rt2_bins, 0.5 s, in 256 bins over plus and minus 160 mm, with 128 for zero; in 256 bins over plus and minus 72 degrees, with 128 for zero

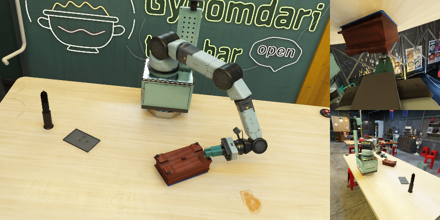R 428 197 871, 20 -97 -16, 98 21 0, 6. Camera 1511 -35 1917, -79 2 -61, -4 99 9

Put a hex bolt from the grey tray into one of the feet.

0 126 128 125 128 128 128 254
